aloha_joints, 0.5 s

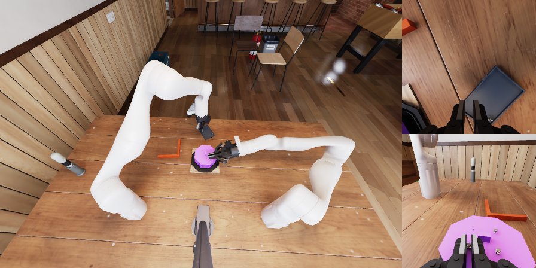R joints -47 101 -72 125 42 19 72, 333 -40 96, -16 95 -26, 99 17 1, 6. L joints 39 47 13 78 -12 55 -93, 540 32 81, 0 0 -100, 94 -35 0, 11. Camera -85 4 819, 62 3 -79, 5 -100 0
[0.675, 0.829, 0.228, 1.370, -0.208, 0.966, -1.615, 0.13, -0.826, 1.758, -1.253, 2.188, 0.725, 0.339, 1.265, 0.07]

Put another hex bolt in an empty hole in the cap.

[0.868, 0.965, 0.547, 1.227, -0.510, 1.083, -2.062, 0.13, -0.827, 1.758, -1.253, 2.188, 0.725, 0.339, 1.265, 0.00]
